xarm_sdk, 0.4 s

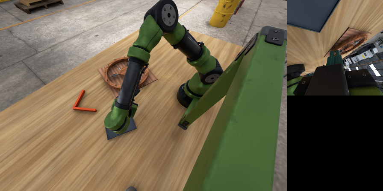R 245 281 90, 44 -59 -68, 89 35 29, 6. Camera 23 444 534, 34 -44 -83, -79 -61 0
arm.set_servo_cartesian([244.8, 281.2, 90.3, 157.1, 42.6, 95.2])
arm.set_gripper_position(54)

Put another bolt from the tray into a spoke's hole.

arm.set_servo_cartesian([263.6, 224.4, 106.1, 148.2, 35.9, 74.7])
arm.set_gripper_position(45)
